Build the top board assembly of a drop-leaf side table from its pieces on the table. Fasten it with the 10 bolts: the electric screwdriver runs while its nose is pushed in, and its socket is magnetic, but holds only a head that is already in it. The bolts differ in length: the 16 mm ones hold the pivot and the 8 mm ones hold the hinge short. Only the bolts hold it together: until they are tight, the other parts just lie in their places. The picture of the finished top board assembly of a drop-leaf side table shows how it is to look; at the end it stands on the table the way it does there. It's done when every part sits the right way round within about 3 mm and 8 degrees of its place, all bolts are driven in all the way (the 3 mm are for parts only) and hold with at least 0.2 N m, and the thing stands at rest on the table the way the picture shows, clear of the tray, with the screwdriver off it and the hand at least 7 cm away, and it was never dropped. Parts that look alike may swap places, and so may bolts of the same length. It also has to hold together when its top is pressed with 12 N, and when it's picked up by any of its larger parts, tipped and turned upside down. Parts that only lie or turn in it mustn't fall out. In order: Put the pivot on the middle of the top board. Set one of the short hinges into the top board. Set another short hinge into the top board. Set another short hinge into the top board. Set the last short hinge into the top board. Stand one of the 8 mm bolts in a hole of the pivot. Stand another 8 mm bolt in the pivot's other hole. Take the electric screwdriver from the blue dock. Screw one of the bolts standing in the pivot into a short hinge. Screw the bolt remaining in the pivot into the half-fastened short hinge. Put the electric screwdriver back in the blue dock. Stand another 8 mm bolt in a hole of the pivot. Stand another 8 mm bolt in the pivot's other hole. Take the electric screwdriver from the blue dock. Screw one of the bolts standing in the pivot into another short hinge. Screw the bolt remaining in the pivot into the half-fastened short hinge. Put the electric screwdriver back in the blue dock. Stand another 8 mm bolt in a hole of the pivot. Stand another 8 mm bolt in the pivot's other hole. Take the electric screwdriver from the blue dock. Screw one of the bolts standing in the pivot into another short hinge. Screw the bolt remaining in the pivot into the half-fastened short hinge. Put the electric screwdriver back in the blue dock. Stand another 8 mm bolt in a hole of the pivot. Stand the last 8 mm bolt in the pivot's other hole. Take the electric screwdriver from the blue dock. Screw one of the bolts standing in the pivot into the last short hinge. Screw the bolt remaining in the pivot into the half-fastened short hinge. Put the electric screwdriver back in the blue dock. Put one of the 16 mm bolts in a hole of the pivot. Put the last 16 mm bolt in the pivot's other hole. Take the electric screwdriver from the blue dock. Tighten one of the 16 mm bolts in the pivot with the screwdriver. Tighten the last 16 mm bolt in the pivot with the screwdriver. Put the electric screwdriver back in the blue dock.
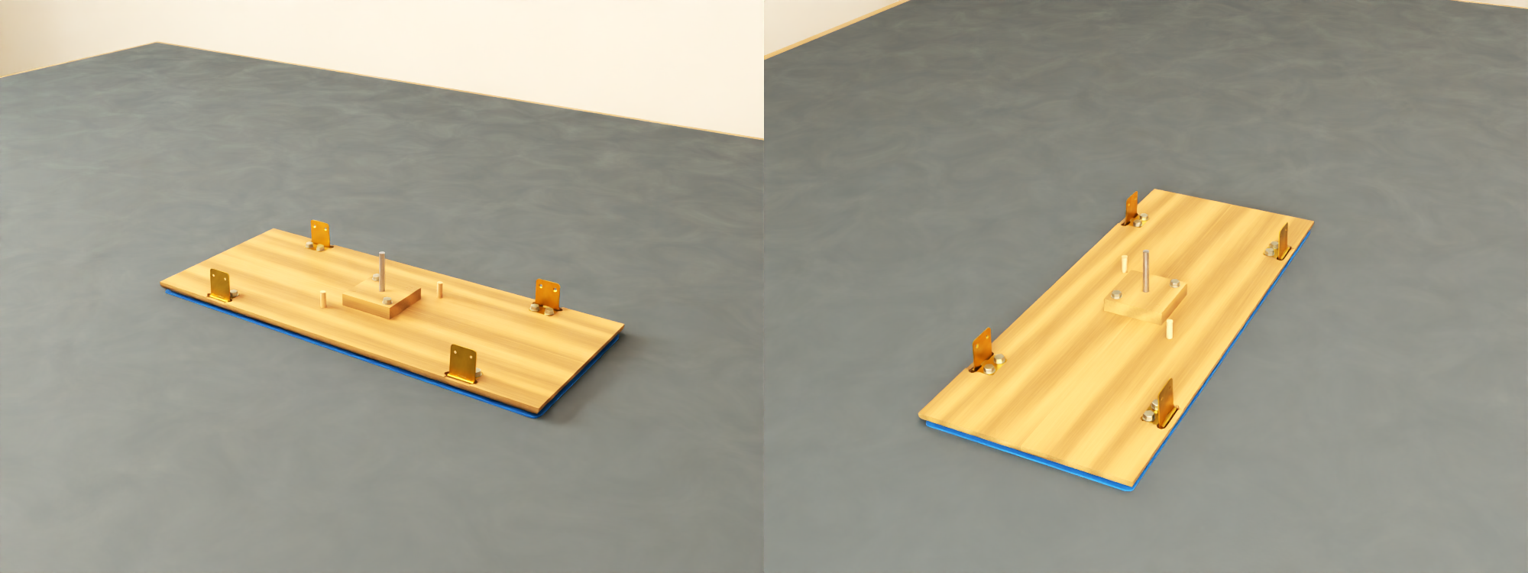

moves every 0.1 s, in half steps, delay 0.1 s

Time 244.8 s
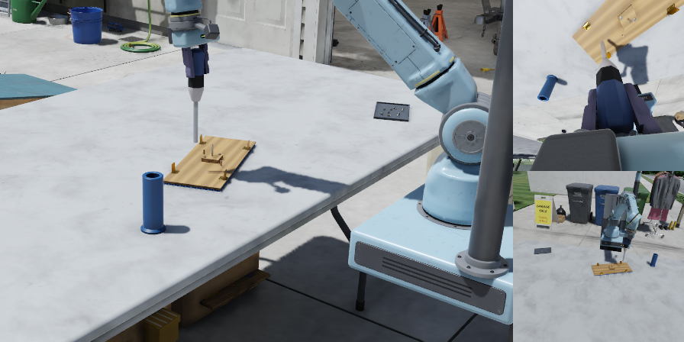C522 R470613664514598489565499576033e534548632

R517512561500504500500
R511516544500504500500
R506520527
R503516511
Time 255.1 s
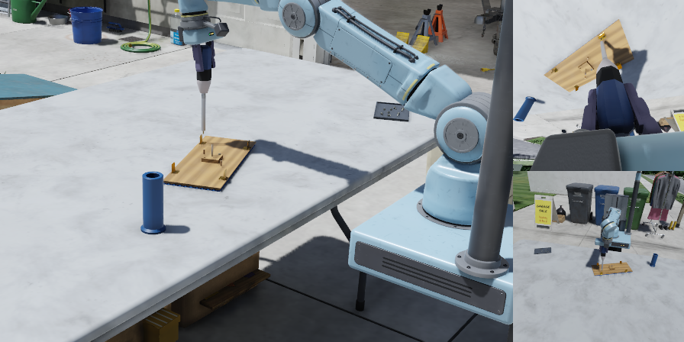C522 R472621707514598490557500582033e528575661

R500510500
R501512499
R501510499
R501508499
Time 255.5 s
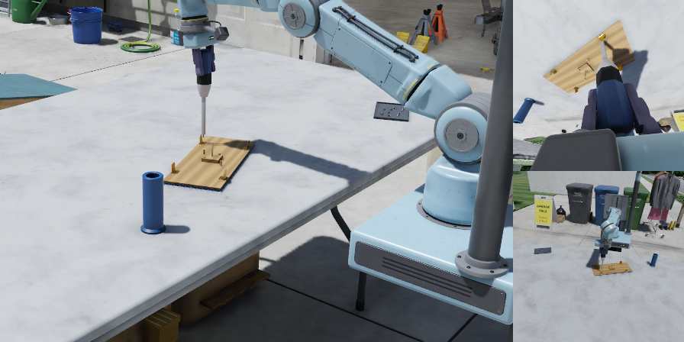C522 R472624707514598490557500582033e528575661

R501508499
R500508497
R500506497
R500506500
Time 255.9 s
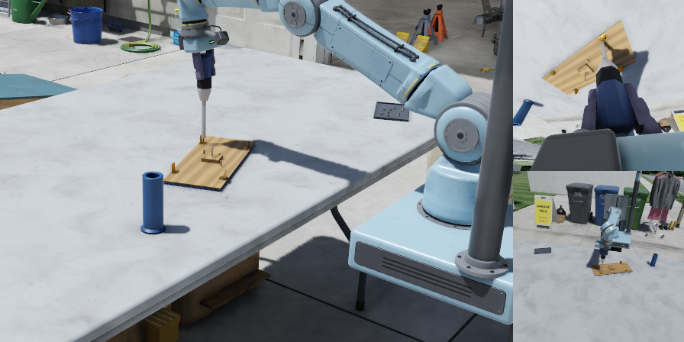C522 R472626707514598490557500582033e529574661

R500502500
R500502500
hold
hold
hold
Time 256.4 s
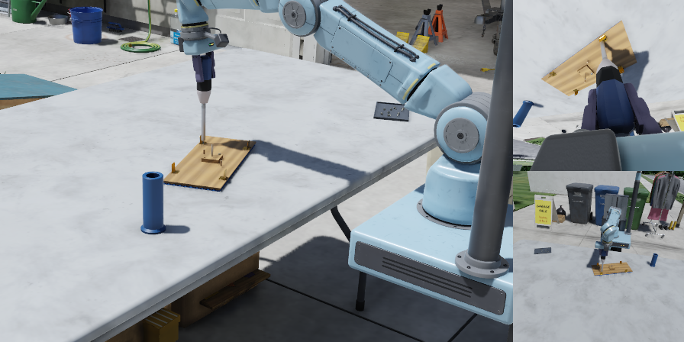C522 R472628707514598490557500582033e528574661

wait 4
R500500500
R500502500
R500504500
R500504500
R500504500
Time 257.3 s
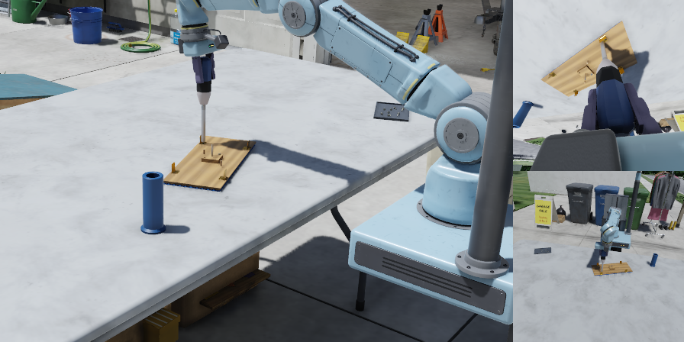C522 R472628707514598490557500582033e528574661

hold
R501502499
hold
R500500500
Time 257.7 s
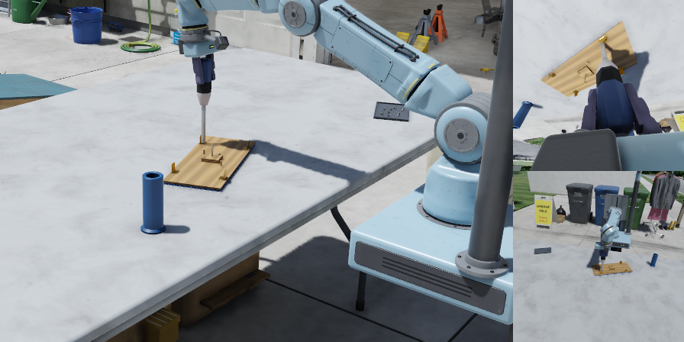C522 R472629706514599490557500582033e529574660

hold
hold
R499500501
hold
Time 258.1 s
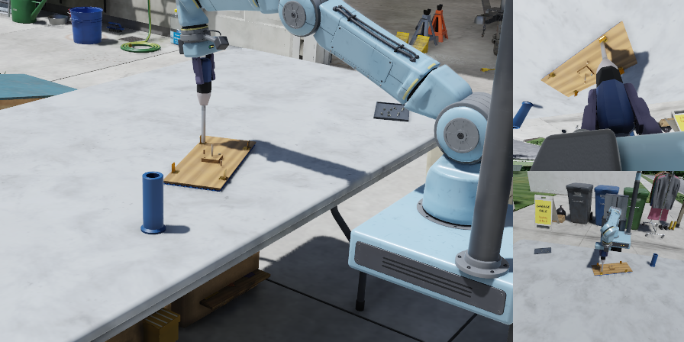C522 R472629707514598490557500582033e528575661

R499500499
hold
R501500499
hold
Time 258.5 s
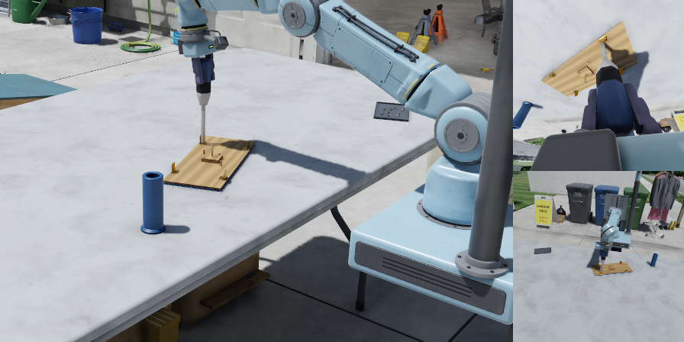C522 R472629706514598490557500582033e528575660

R503500500
hold
R501498501
hold
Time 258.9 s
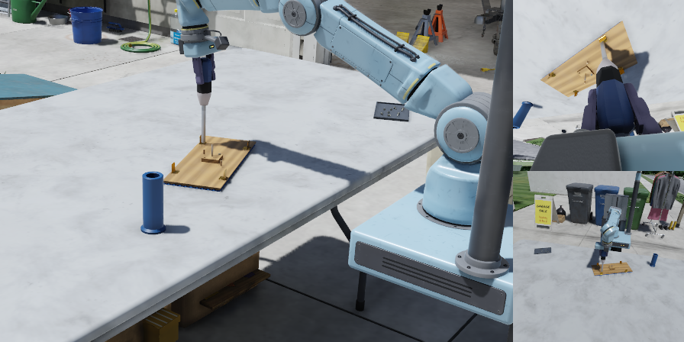C522 R472629706514598490557500582033e528574660

R499498501
R499500501
hold
R500500500
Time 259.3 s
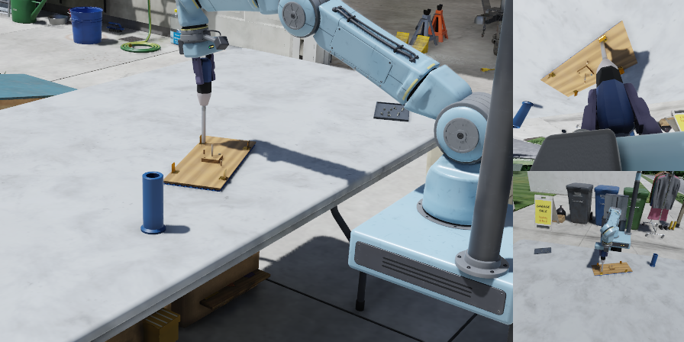C522 R472629707515598490557500582033e528575661

hold
hold
hold
hold
hold
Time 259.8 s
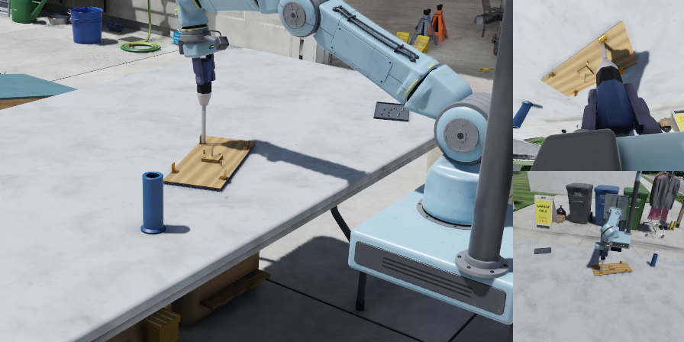C522 R472629707515598490557500582033e528575661

hold
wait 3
R500502500
R500504500
R500508500
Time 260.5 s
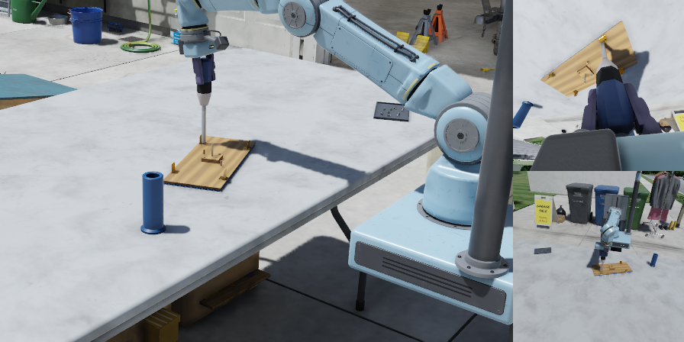C522 R472629707514598490557500582033e528574661

hold
R500508500
hold
R499508501
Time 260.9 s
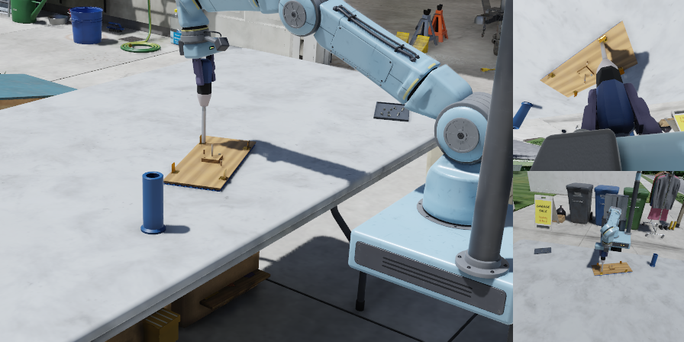C522 R472630706514598490557500582033e528574660

R499508501
R499510501
hold
hold
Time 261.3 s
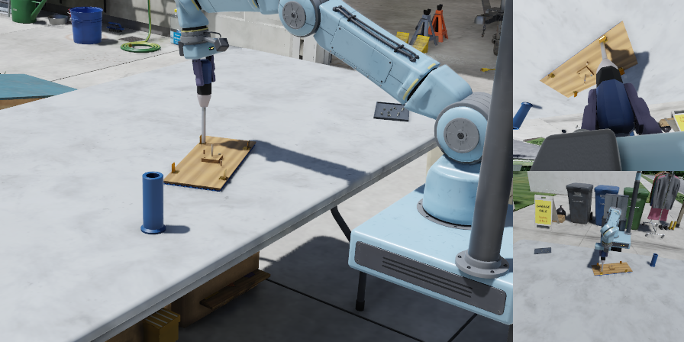C522 R472630706514598490557500582033e528575661

R500510500
hold
hold
R499510501
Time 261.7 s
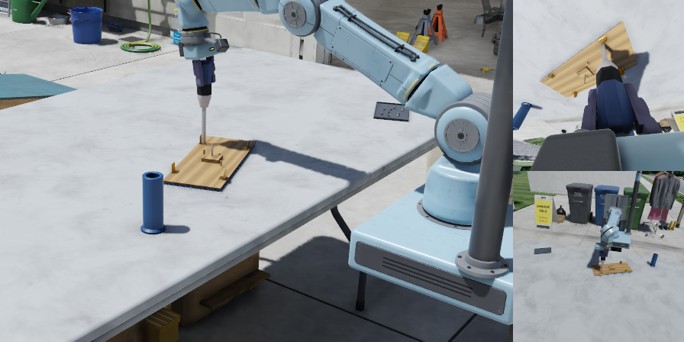C522 R472630706514599490557500582033e528574660

hold
hold
R499510501
hold
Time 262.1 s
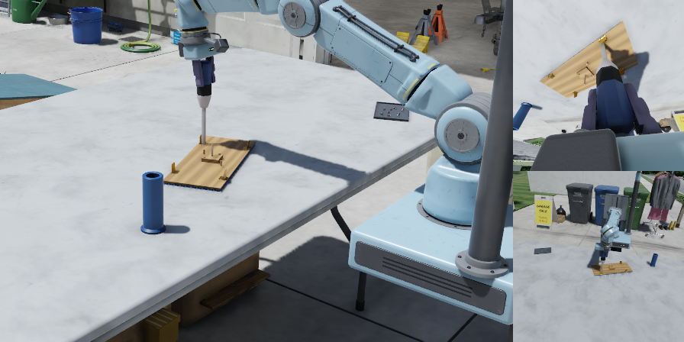C522 R472630706515598490557500582033e528575660

R500510500
hold
R499510501
R499512501
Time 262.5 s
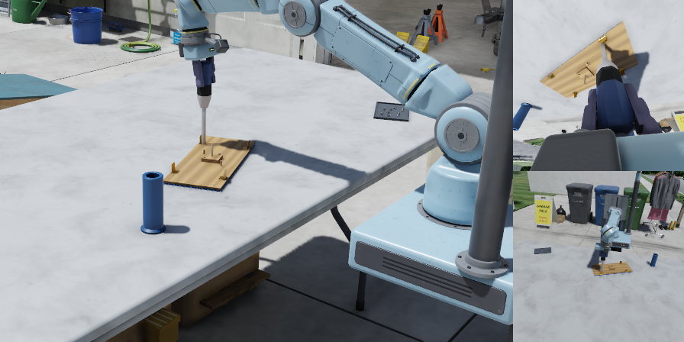C522 R472630706514599491557500582033e528574660

hold
hold
hold
hold
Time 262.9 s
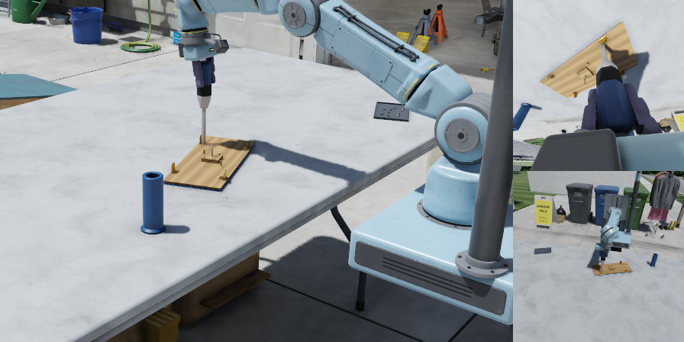C522 R472631706515598490557499582033e528575660

hold
hold
hold
hold
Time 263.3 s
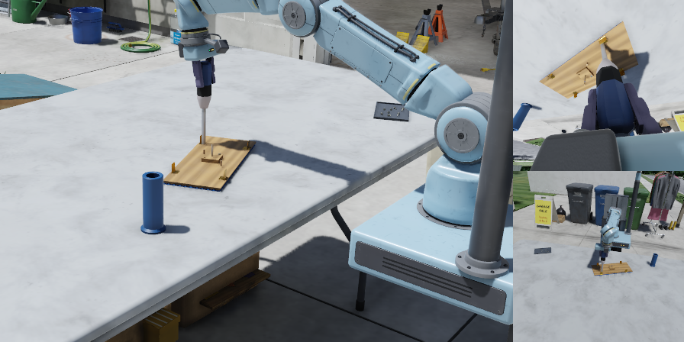C522 R472631706515598490557500582033e528575660

hold
hold
R499510501500500500500
hold
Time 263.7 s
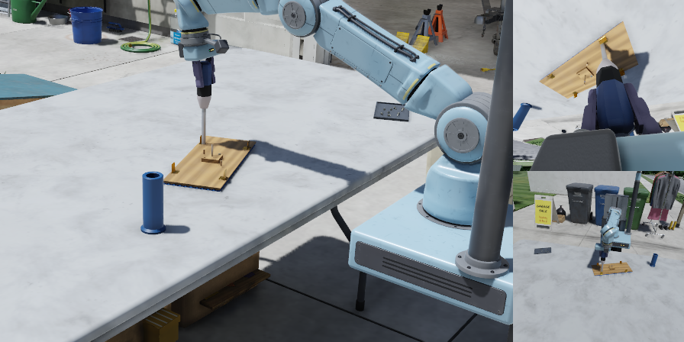C522 R472631706515598490557500582033e528575660

Re507498507
hold
hold
hold
